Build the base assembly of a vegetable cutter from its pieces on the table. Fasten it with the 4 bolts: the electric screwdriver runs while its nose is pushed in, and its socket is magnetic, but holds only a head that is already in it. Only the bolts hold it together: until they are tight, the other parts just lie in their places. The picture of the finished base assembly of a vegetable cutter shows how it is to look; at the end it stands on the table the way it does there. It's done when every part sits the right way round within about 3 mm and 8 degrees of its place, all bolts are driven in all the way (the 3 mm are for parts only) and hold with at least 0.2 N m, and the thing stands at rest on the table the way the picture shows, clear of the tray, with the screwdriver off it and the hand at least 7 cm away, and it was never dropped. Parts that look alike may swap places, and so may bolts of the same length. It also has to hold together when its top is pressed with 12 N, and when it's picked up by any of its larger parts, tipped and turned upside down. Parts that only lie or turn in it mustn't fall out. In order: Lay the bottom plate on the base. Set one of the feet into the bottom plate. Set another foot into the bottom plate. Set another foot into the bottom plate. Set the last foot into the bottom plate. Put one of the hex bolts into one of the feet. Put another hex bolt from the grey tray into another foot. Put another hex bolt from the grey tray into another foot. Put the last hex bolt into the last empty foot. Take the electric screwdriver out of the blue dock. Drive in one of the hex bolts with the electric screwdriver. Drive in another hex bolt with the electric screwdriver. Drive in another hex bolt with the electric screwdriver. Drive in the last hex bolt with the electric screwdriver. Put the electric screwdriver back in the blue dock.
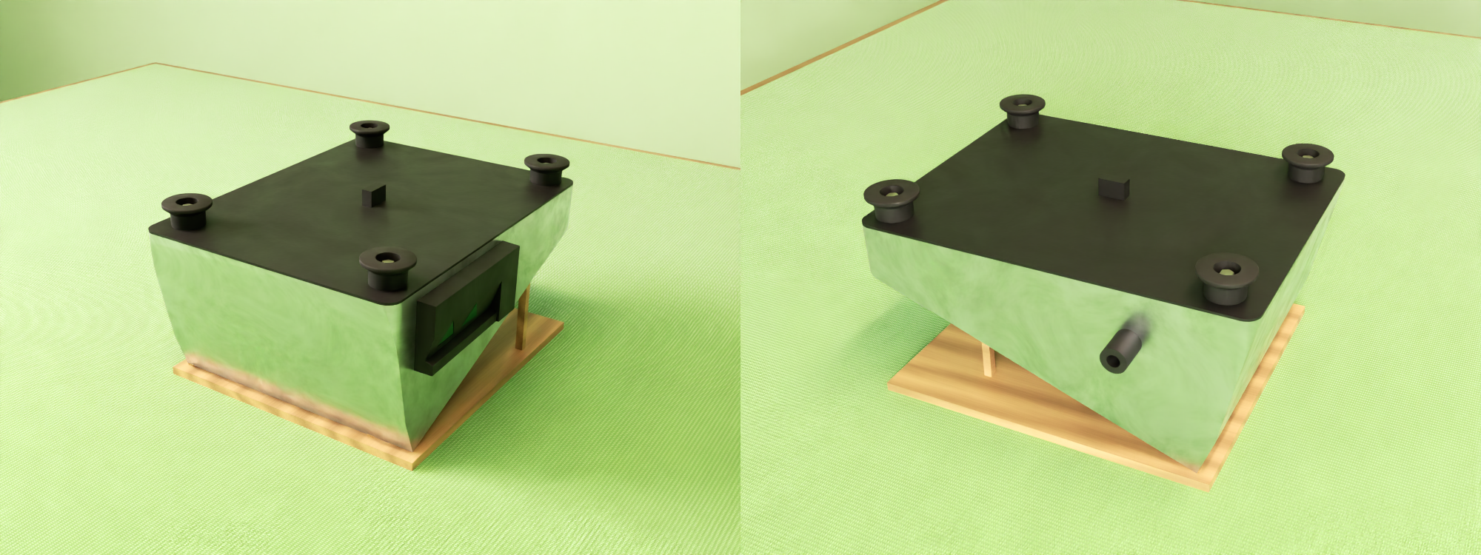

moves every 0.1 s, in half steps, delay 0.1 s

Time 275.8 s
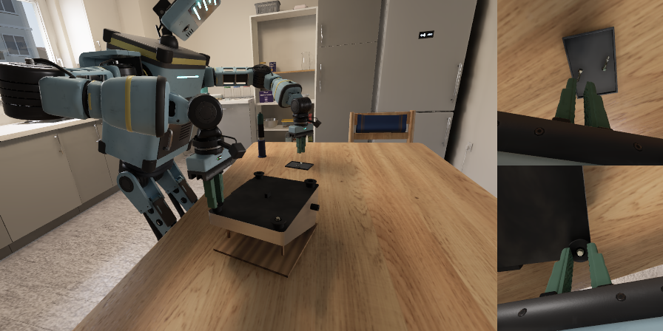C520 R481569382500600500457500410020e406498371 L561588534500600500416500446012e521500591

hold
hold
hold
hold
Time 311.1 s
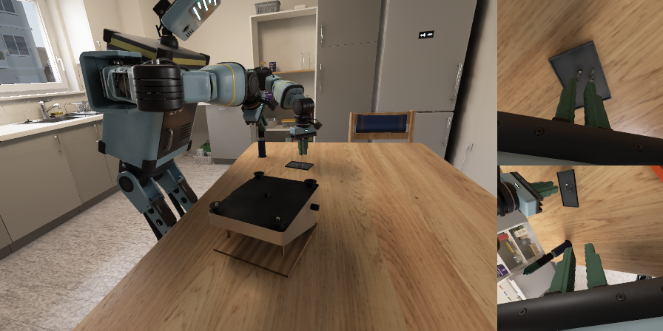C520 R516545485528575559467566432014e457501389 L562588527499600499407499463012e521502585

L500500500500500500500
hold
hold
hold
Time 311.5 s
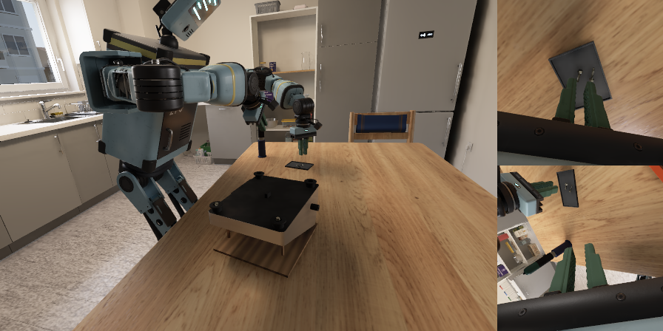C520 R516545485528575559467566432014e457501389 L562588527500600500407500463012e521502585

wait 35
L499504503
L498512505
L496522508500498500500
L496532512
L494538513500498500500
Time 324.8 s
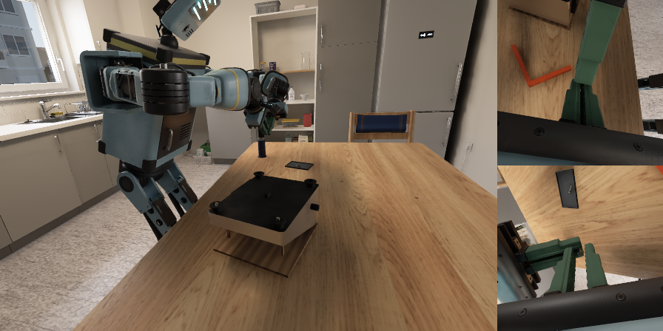C520 R518549488528575559467566432014e459503391 L519552490471574440410500543003e519504598

R500500500500500500486
hold
hold
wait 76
L500500500500500500514
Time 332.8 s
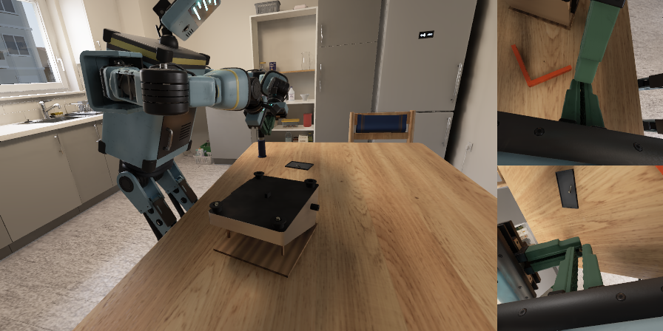C520 R518549488528575559467566432008e459503391 L519552490471574440410500543003e519504598

L500500500500500500509
hold
hold
L501498502
L501494504
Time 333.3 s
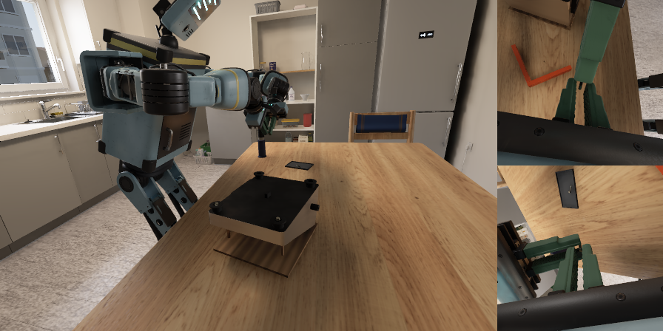C520 R518549488528575559467566432008e459503391 L519552490471574440410500543012e519504598

L506490511
L510486518503498501500
R500500494498500501500 L519486525509492501500
R499502484494500502500 L528490533513488502500e498472513
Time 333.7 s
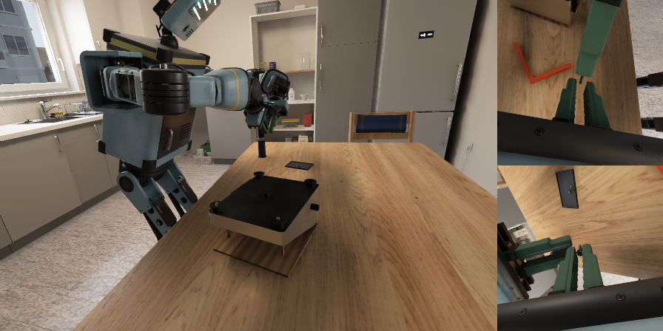C520 R518549487528576559467565432008e459503391 L521550494472576441409498541012e518502600

R495504468491500505500 L534502537518486504500
R494506451486500507500 L540516537523482505500
R491506431480500509500 L546526535527478503500
R489510413475500513500 L547532532527478503500
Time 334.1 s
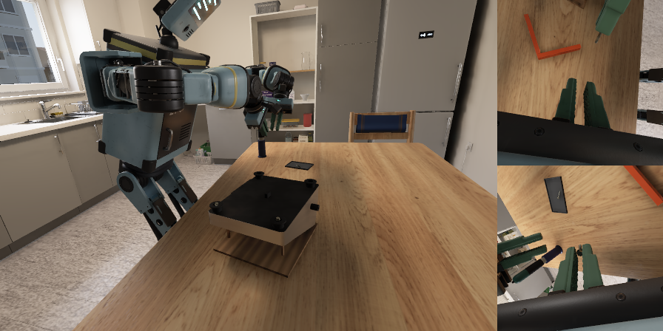C520 R517550479525581553465558427008e457501389 L529552500476582449405491530012e518499602

R486512403471500514500e477470483 L545538531527476503500
R486514399469500515500 L545542531526476502500
R486514397469500515500 L547544530525476500500
R484518400469500515500 L544546529525474500500e507492477
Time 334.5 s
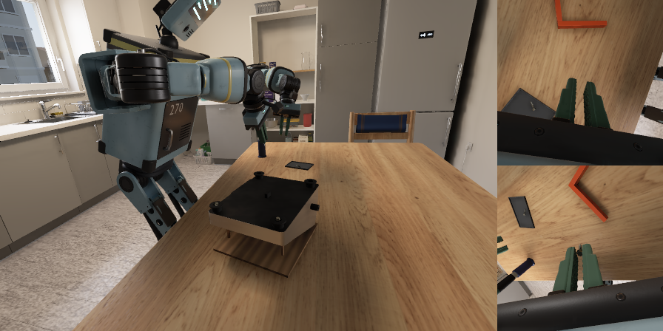C520 R514553456515594532460535416008e451495384 L540561508483591464402484508012e519497598

R487520401467500516500 L543546527525474498500
R488526403469500515500 L543546525524474496500
R491528412473500514500e495490498 L540548524524474496500
R492528429476500510500 L540548524524474496500
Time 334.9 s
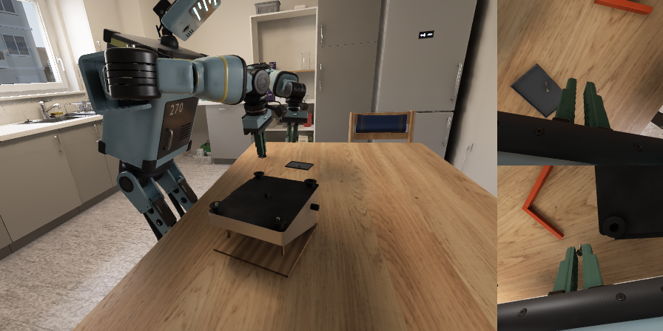C520 R511558435505599511457512410008e448493382 L549571514490597478402486486012e521497592

R495522449480500509500 L538550523523474494500
R495520468486500507500 L535552522521474495500
R497514484492500503500 L530550519519474493500
L522544516516478492500e502508468
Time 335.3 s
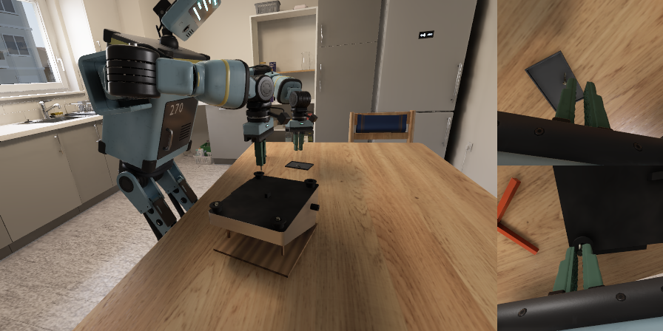C520 R510562428500600501457500410008e448493383 L556581518495599491406493468012e521499587

L514534510513484494500
L509522507509488497500
L504516505506494498500
L504504501
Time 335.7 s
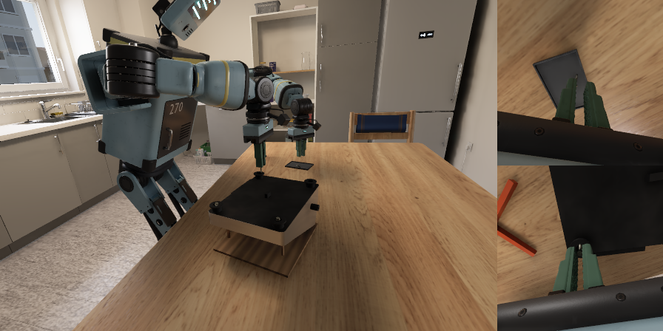C520 R510562427500600500457500410008e448493383 L558588520500600499410499457012e522502581

hold
L500500500
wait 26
R498502501
R496504501
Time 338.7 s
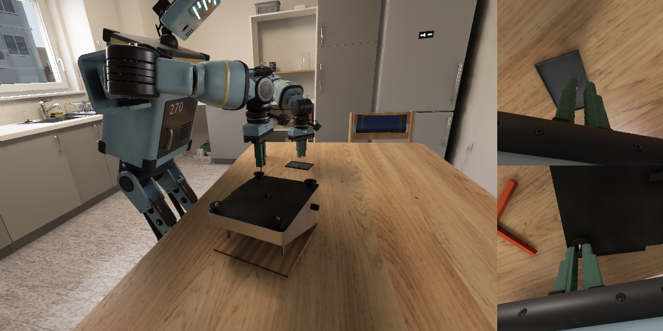C520 R510562427500600500457500410008e448493383 L559588520500600499410500457012e522502581

R494506502
R493506505
R493506505
R493506505
